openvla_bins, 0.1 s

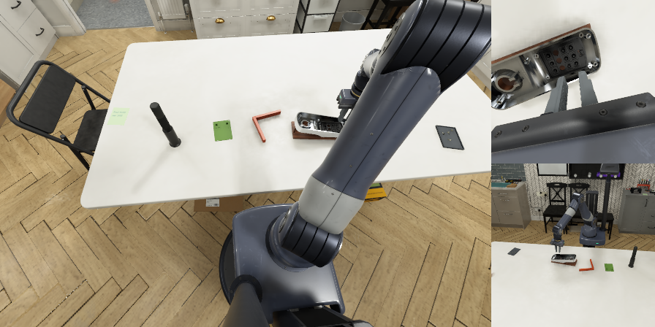R 378 -173 743, 4 47 88, 100 4 -6, 20. Base. Camera 676, 0 -47 -88

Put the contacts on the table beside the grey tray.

112 125 126 128 133 138 54 128 128 128
